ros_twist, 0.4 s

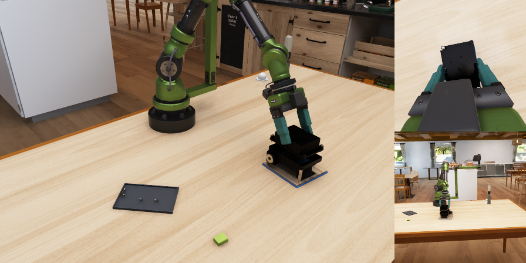R 460 78 110, 49 -7 -87, -14 -99 0, 75. Camera 875 -647 553, -66 58 -48, 66 75 0

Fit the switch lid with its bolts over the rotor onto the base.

twist: {linear: {x: 0.000, y: 0.001, z: -0.005}, angular: {x: 0.00, y: 0.00, z: 0.00}}
gripper: {position: 0.065}
